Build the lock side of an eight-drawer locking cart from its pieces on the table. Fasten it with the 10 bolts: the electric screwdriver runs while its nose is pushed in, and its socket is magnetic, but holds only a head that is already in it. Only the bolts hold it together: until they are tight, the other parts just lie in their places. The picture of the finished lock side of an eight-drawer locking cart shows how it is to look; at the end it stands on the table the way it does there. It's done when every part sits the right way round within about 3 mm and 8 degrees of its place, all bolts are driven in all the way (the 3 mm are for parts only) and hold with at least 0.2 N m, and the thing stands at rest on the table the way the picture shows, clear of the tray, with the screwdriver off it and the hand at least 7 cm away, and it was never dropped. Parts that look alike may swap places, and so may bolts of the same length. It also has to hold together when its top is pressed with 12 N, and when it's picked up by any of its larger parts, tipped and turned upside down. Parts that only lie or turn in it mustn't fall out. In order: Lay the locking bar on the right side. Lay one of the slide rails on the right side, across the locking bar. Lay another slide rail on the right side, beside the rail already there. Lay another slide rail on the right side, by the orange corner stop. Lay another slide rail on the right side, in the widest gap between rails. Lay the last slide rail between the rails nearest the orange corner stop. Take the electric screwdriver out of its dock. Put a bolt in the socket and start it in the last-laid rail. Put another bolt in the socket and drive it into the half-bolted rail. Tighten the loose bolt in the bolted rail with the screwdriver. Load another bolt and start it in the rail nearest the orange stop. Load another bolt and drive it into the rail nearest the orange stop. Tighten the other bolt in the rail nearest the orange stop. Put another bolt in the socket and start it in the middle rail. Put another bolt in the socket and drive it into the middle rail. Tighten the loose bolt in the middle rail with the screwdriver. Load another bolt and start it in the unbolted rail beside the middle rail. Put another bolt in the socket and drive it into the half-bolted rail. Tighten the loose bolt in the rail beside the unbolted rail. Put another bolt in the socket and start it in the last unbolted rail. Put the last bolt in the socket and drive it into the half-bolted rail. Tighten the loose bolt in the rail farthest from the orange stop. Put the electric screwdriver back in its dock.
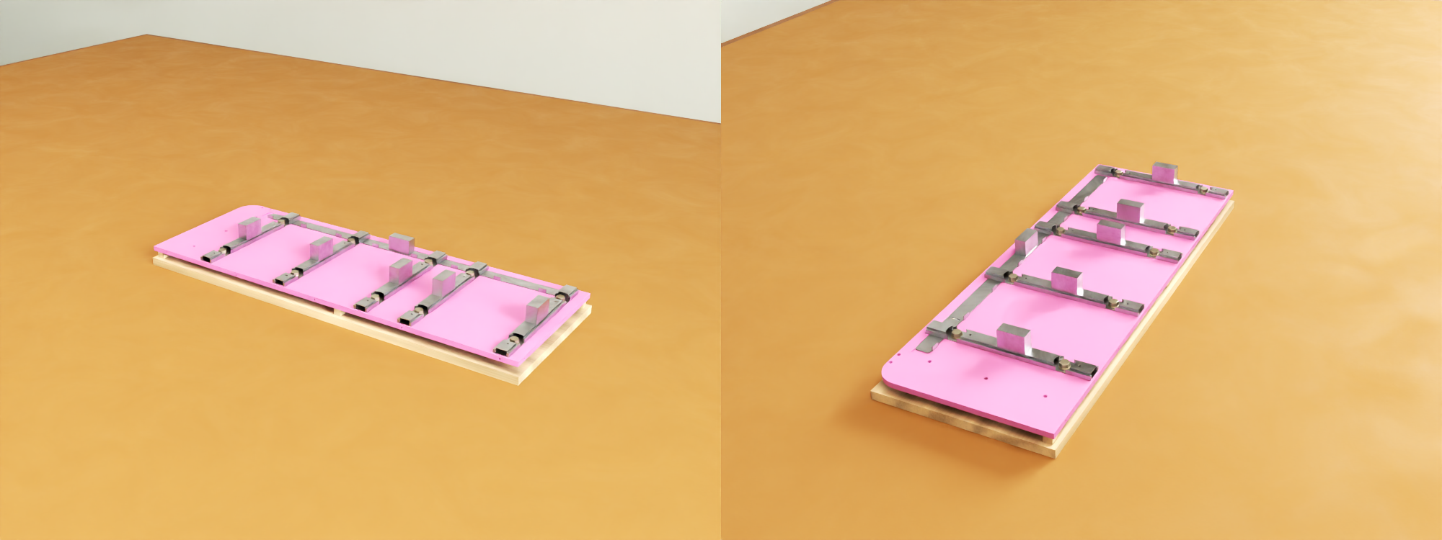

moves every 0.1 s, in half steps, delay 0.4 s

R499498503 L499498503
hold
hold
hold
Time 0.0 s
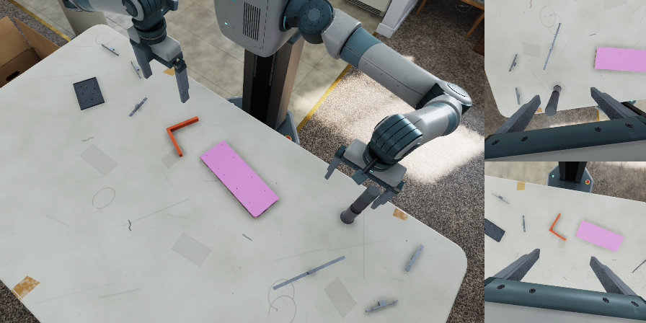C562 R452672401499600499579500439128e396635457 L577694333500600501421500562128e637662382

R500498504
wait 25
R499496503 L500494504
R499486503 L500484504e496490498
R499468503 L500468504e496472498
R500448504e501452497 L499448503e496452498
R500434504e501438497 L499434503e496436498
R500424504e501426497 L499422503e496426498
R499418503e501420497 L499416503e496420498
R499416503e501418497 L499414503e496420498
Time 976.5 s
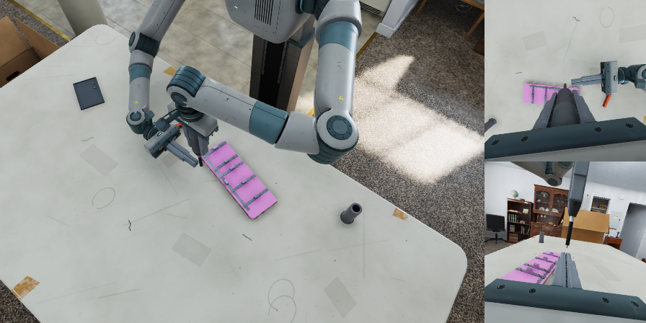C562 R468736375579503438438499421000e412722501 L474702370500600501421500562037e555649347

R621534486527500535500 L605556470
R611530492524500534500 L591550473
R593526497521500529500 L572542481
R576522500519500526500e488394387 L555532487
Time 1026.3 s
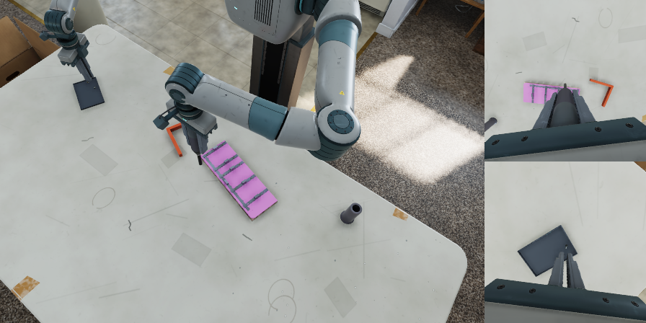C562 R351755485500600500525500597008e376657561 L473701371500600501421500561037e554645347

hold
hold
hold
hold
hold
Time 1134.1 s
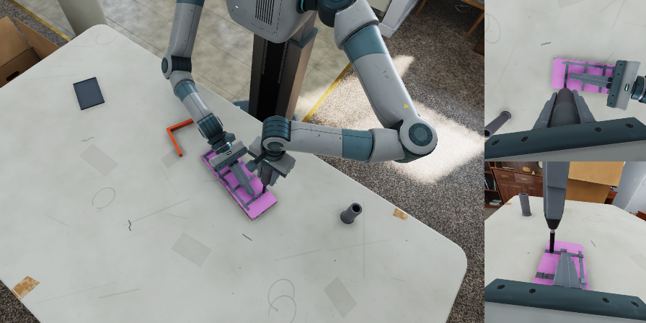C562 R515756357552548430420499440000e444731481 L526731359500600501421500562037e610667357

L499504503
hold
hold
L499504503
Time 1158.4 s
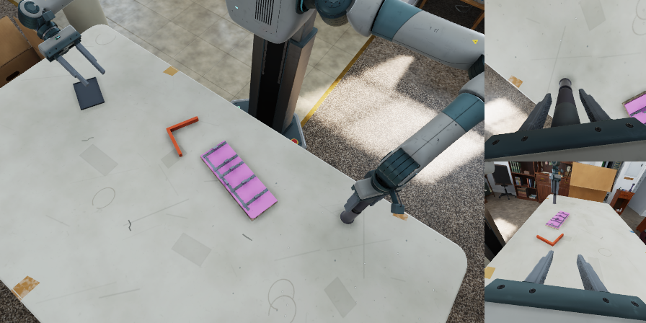C562 R381711445567554448439499421060e380678553 L598735337499600500403499475070e657634389

L501448502
L501430502
L500412500
L500396500
L499384503e509492516
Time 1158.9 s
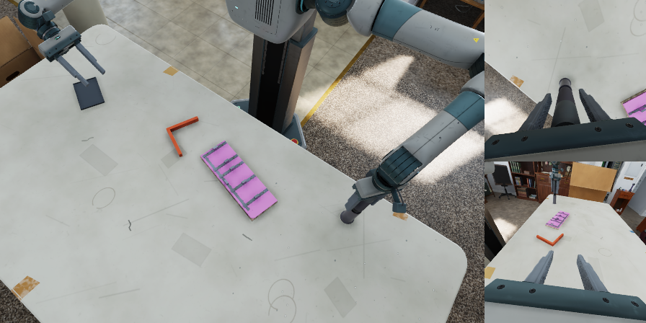C562 R381711445567554448439499421060e380678553 L598731337499600500403499476070e658633390

L499378505
L499380505
L500394504
L499418503502500499500
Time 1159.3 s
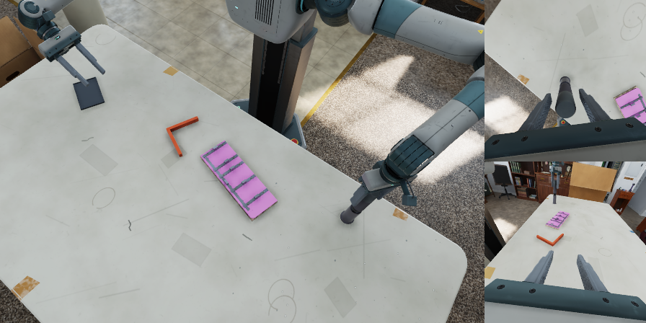C562 R381711445567554448439499421060e380678553 L598713337499600500403499475070e660630393

L500448500
R501498502 L500472500
hold
hold
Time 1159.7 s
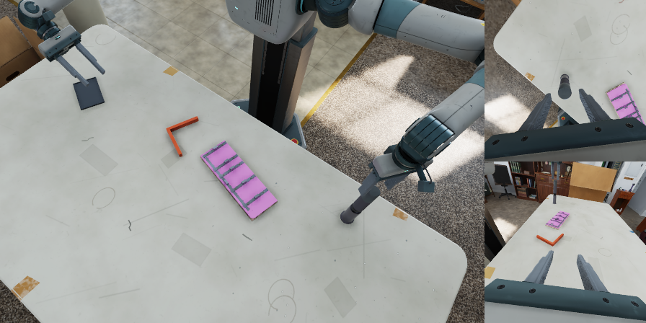C562 R381711445567554448439499421060e379678553 L598697337499600500403499475070e661629395

hold
hold
hold
hold
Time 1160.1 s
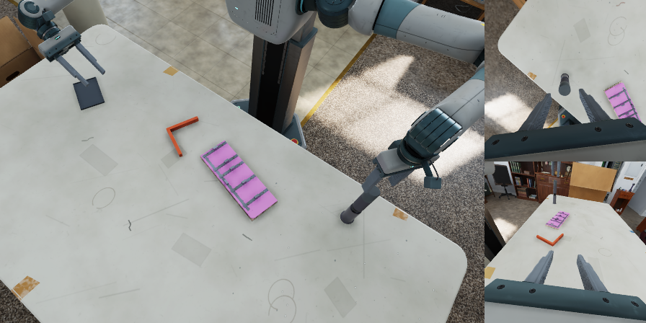C562 R381711445567554448439499421060e379678553 L598695337499600501403500475070e661630394

hold
hold
hold
hold
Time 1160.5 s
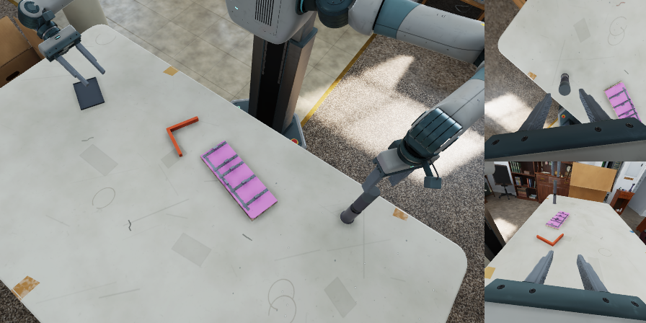C562 R381711445567554448439499421060e379678553 L597695337499600501403500475070e661630394

hold
hold
hold
hold
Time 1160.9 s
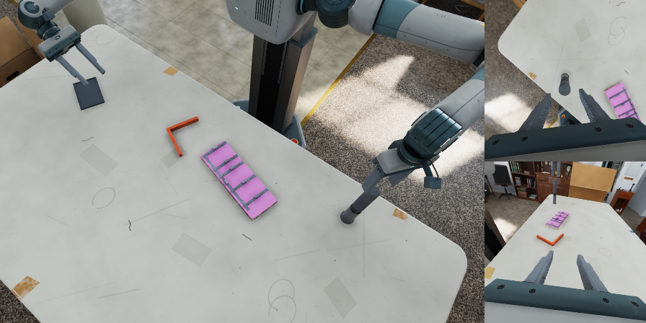C562 R381711445567554448439499421060e379678553 L597695337499600501403500475070e661630394

done
